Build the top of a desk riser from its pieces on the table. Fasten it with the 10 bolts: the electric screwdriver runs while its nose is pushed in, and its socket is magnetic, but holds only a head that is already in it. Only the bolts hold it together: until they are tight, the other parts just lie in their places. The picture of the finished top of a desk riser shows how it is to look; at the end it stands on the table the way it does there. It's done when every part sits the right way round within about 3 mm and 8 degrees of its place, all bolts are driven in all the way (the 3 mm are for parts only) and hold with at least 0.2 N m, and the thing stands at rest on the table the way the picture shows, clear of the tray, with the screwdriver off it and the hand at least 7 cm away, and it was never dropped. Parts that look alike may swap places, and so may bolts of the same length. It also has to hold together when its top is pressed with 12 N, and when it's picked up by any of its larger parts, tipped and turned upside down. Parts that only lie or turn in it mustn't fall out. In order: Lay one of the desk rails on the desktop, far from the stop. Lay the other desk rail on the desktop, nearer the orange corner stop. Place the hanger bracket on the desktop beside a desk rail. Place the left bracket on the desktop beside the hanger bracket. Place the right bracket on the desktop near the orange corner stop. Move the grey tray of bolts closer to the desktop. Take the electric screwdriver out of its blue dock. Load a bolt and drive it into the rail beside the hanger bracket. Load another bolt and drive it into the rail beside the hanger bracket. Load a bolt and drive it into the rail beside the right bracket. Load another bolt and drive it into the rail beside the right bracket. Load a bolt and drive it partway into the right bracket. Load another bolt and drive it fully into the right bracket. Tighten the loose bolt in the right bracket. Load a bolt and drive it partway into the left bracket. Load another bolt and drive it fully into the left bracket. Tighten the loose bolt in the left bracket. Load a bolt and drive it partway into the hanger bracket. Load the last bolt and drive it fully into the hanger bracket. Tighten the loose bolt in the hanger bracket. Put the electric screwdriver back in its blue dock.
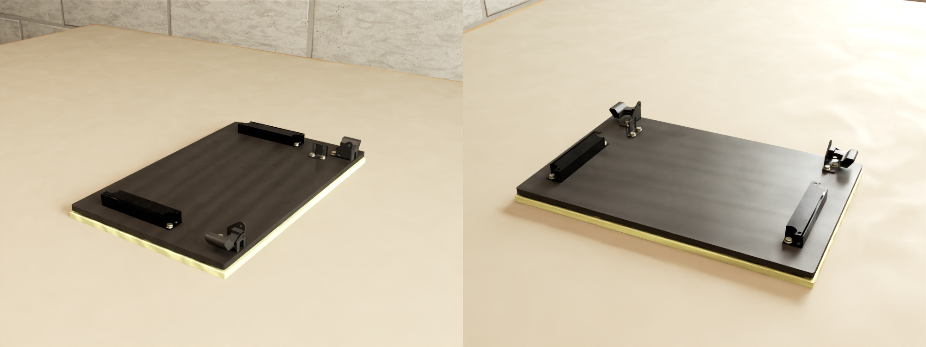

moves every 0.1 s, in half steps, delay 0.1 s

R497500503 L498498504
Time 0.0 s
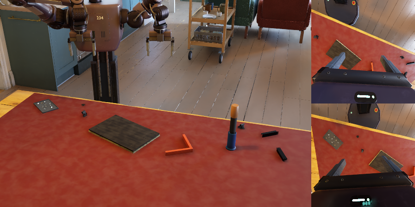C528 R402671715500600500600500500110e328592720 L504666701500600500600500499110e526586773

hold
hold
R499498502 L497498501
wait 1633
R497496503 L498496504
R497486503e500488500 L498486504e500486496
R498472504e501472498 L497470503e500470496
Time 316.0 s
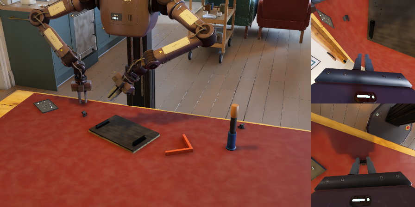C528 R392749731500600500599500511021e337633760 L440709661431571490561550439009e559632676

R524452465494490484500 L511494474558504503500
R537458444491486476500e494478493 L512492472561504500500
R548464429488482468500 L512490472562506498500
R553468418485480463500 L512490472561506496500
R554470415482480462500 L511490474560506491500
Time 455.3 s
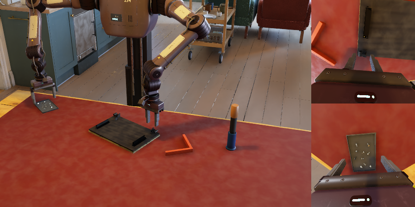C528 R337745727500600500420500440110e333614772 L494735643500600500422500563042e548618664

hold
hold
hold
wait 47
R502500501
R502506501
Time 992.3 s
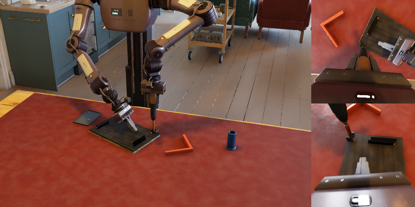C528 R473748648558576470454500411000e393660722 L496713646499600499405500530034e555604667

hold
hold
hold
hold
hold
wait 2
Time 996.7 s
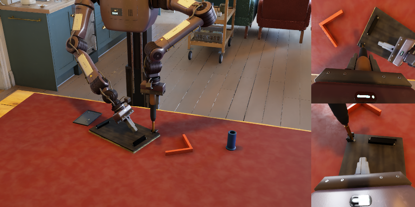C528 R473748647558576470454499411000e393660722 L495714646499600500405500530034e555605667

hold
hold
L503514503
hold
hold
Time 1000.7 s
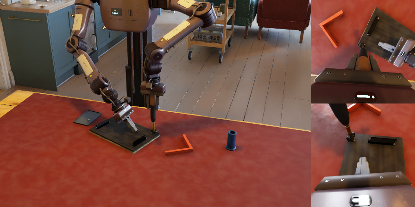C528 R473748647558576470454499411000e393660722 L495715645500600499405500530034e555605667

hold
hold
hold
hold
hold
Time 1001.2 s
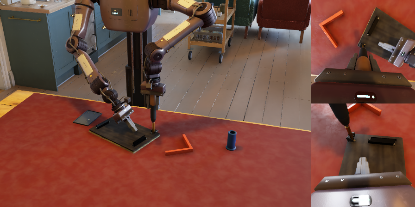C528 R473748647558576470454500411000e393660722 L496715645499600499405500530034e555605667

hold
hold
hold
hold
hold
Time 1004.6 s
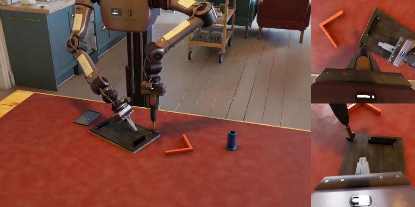C528 R473748647558576470454500411000e393660722 L496714645499600499405500530034e555605667

L499476502
L497464501
L491460500
L486464498
L486474498
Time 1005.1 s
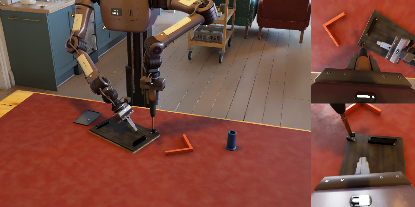C528 R473748647558576470454500411000e393660722 L494706645499600499405500530034e556602668

L491484500
L496490500
hold
hold
hold
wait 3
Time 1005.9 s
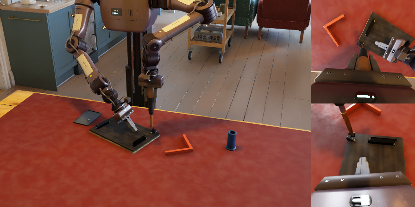C528 R473748647558576470454500411000e393660722 L493704645499600499405500530034e555601667

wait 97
L499498502
L500502500
L498508499
L498516499e486502492
L499520502
L499520502
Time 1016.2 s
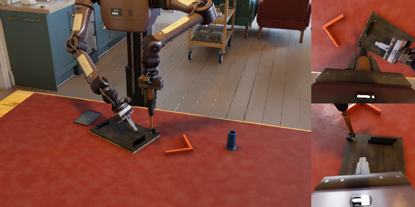C528 R473748647558576470454500411000e393660722 L493707644500600499405500530034e554602666

L499516502
L499510502
L499506502
hold
L498498504
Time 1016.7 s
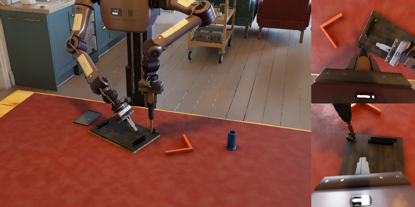C528 R473748647558576470454500411000e393660722 L493711644499600499405500530034e553604666

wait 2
L499498502
hold
L498500504
hold
L499500502
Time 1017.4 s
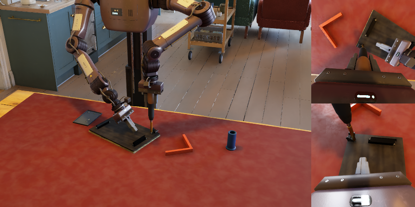C528 R473748647558576470454500411000e393660722 L493712644499600499405500530034e553604666

hold
L499498502
L499498502
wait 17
L499498502
hold
L499500502
L499500502
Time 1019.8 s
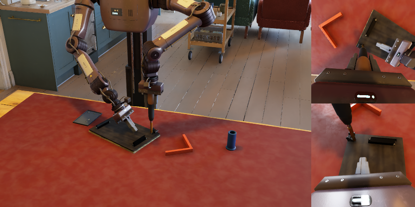C528 R473748647558576470454500411000e393660722 L493713644499600499405500530034e553604666

L499502502
hold
L499504502
L501506503
hold
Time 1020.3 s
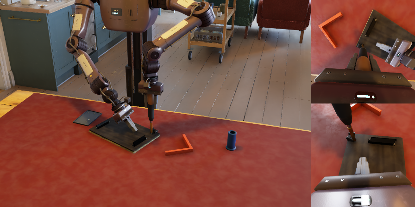C528 R473748647558576470454499411000e393660722 L493713644500600499405500530034e553604666

L501504503
hold
L499504502
hold
hold
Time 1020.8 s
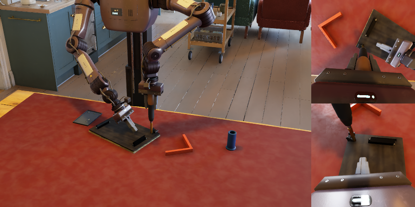C528 R473748647558576470454499411000e393660722 L493714644499600499405500530034e552605666

L501504503
hold
hold
L499504502
L499506502
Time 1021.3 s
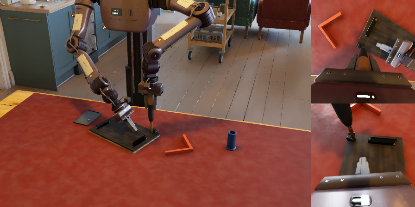C528 R473748647558576470454499411000e393660722 L493714644500600499405500530034e552605666

hold
L501504503
L501504503500500500500
hold
L499506502
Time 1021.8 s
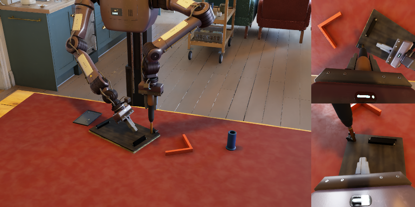C528 R473748647558576470454499411000e393660722 L493714644499600499405500530034e552605665

hold
hold
L501506503
hold
hold
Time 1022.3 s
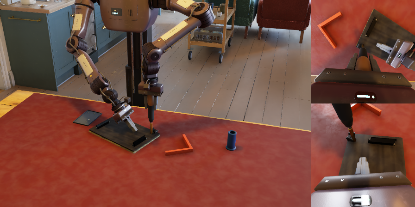C528 R473748647558576470454499411000e393660722 L493714644500600499405500530034e552605665

hold
L501506503
hold
L499506502
hold
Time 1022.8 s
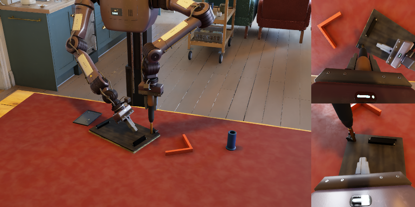C528 R473748647558576470454499411000e393660722 L493715644499600499405500530034e552605665

L501506503
hold
hold
hold
hold
hold
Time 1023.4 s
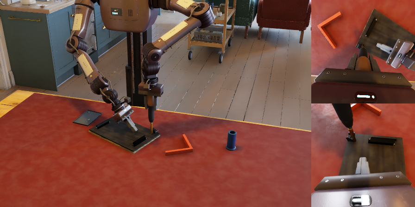C528 R473748647558576470454499411000e393660722 L493715644500600499405500530034e552605665

hold
hold
hold
hold
hold
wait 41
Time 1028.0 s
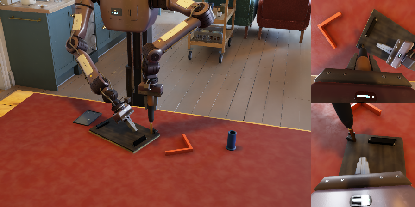C528 R473748647558576470454499411000e393660722 L493715644499600499405500530034e552605665

hold
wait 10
L500504504
L500502504
L501498503
L499492502
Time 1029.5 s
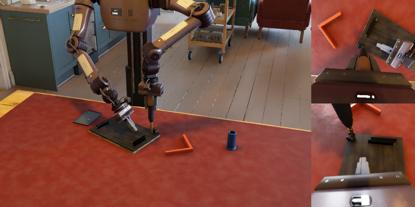C528 R473748647558576470454499411000e393660722 L493714644500600499405500530034e552605665

L498484504
L498476504
L499468502
L499472502
L499478502
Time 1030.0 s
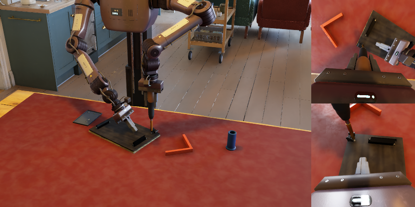C528 R473748647558576470454500411000e393660722 L493709644500600499405500530034e554603666

R498506504 L497482501
R498494504 L499486502
R496482505 L499488502
R491464507501498503500 L498488504
R481458514499498506514 L498486504
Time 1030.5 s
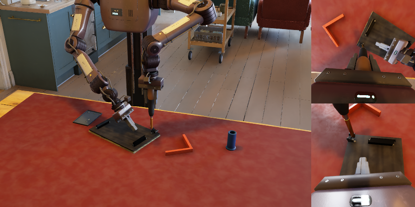C528 R473746648557577471454500411000e392660723 L493706644499600499405500530034e555602667

R462464523502496512508 L498486504
R444476534504492517500 L498488504
R425490542504488521500 L499488502
R411502551504486526500 L497486503500502500500
R403504552505486528500 L482482505502508505500
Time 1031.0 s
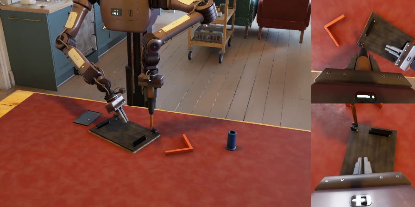C528 R458739656546585476461495408006e378657725 L493703644500600499405500530034e555601667

R403504552507486529500 L465478506502514510500
R406506551508486527500 L444472508501524518500e490490493
R404506550508484527500e465478506 L425466511502534525500
R403506554510484528500 L412460512503540529500e486492492
R402504556510486526500e466482507 L405456513502542531500
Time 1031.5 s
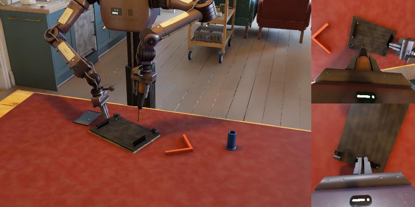C528 R432741670525596487476493403006e365650729 L479697646484599504415485550034e554599667

R405502553510486526500 L401452512498542534500e480494487
R410508552511484524500e475488507 L405458513496542533500
R426512540508486521500 L413456510493538532500e479496489
R443524536508490517500e492502503 L429464513494532528500
R465526520504494511500 L446466505495522522500e484494491
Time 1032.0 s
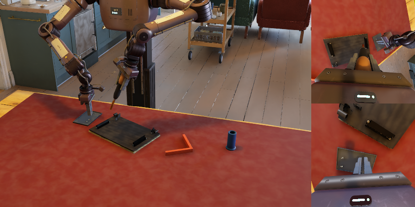C528 R408744683503600498491498400006e356644733 L451684649456589513451465580034e549599664

R483534514 L471486507497514512500
R494524504501500503500 L484488502
R498518504
R502506501 L501496503499500502500
R501502503
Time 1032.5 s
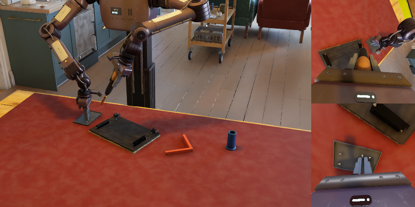C528 R405750685500600500492500400006e358645732 L447682649453587514458463583034e548598663

hold
hold
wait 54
R499500502
R498504504500504500500
R498508504500506500500
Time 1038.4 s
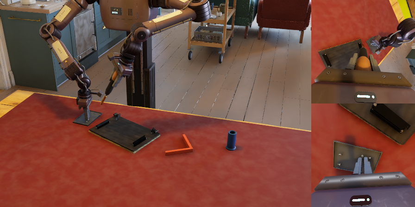C528 R405750685500600500492500400006e358645732 L447682649452587514458463583034e548598663

R498508504
R499508502500502500500
R499506502
hold
hold
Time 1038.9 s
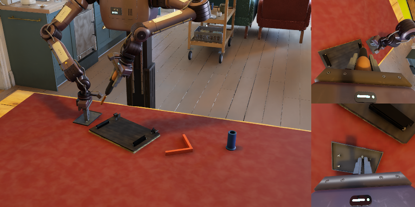C528 R405753685500600500489500401006e359646733 L447682649452587514458463583034e548598663

R501500503498500499494
hold
hold
hold
hold
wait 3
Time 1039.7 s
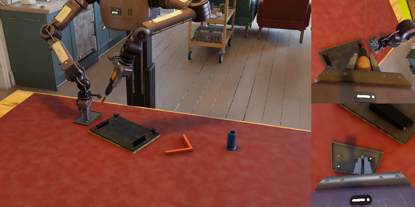C528 R405753685500600500489500401006e359646733 L447682649452587514458463583034e548598663

hold
hold
hold
hold
hold
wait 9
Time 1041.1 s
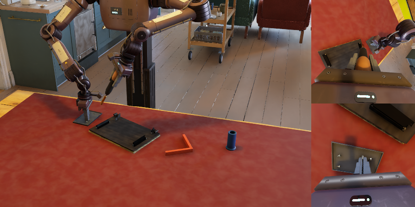C528 R405753685500600500489500401002e359646733 L447682650452587514458463583034e548598663

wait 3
R499496502
R499490502
R500480500
R503468499501502498500
R507458494499502493500
R511450485496504485500
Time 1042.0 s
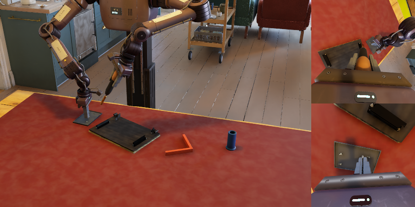C528 R406746684503600499488500401002e356644734 L447682649452587514458463583034e548598663

R518446473493506475500
R526446461491508466500
R530446452490510458500
R534446447489510454500
R535446445490510452500
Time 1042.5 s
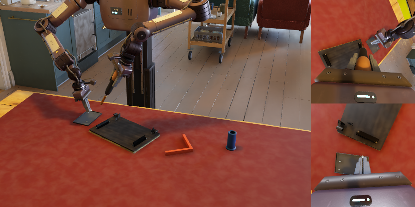C528 R411733674530595491480497402002e351640737 L447682650452587514458463583034e548598663

R535446445492510453500
R535450450492510457500
R536462457494508465500
R535478465494504473500
R534492478496502483500
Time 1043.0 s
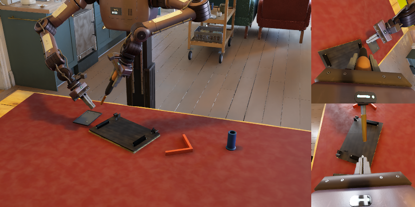C528 R421721660563575481471499404002e351641739 L447682650452587514458463583034e548598663

R527500488498502490500
R519502495
R512502498
hold
hold
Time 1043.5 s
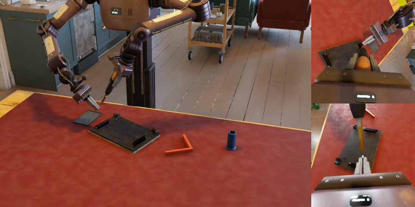C528 R426721656567571479471500404002e354643737 L447682650452587514458463583034e548598663

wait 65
R501498503499500497500 L498500504
R501500503498500495500 L497502503
R502500501498500490500 L494508504
R504498502497502486500 L491512507
R503498503497502486500 L492512508
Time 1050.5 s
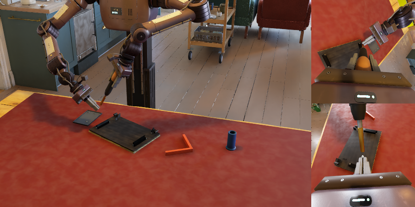C528 R427721656570568478471500404002e354644737 L446683650452587514458463583034e547599663

R500498504496500489500 L496506505
L498500504
hold
hold
hold
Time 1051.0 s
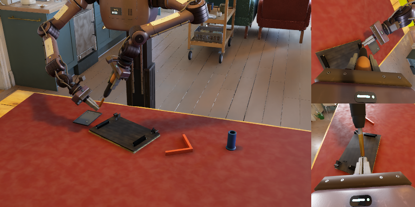C528 R427721656575562476470500405002e354645739 L445686650452587514458463583034e546600662

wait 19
L499498502
L498500504
hold
L500500504502500501500
L501500503504496500500
L499500502505488498500
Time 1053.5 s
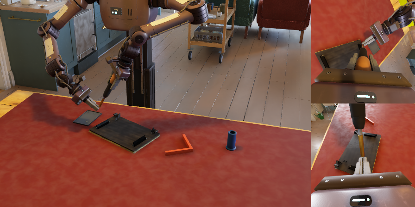C528 R427721657575562477470500405002e354645739 L444686651452587515458463583034e546600662

L499500502512478497500
L501498503517468496500
L501498503519464495500
L499498502520462494500
L499498502520462494500
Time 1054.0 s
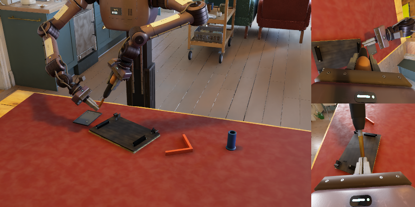C528 R427721656575562477470500405002e354645738 L444687650452587514439455566034e546602662

L501496503520462494500
L501498503520462494500
L501498503519462495500
L501496503519464495500
L501496503520464494500
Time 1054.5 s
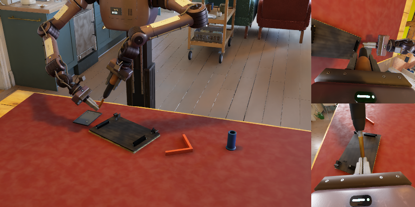C528 R427721656575562477470500405002e354645738 L444687650453587514418451530034e546605662

L499498502520462494500e493502497
L499498502520462494500
L501496503520462494500
L501498503520462494500
L501498503519462495500
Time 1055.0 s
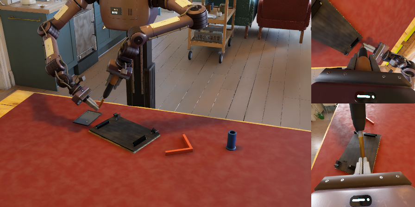C528 R427721656575562477470500405002e354645738 L444687650454587514412455489034e546607662

L501498503518466495500
L501496503511480496500
hold
L501498503497506503500
L501498503492514503500
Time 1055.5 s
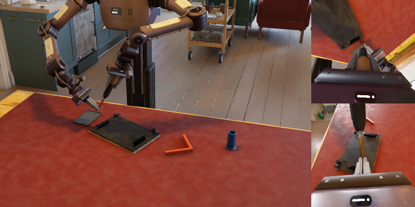C528 R427721656575562477470500405001e354645738 L444687650454588514415461463034e546608663

hold
hold
hold
hold
hold
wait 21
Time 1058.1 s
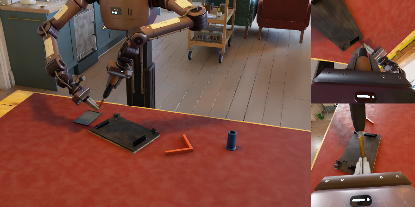C528 R427721656575562477470500405001e354645738 L444687651454587514414459470034e546608663

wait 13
R501500503500500500515 L499498502
hold
hold
hold
hold
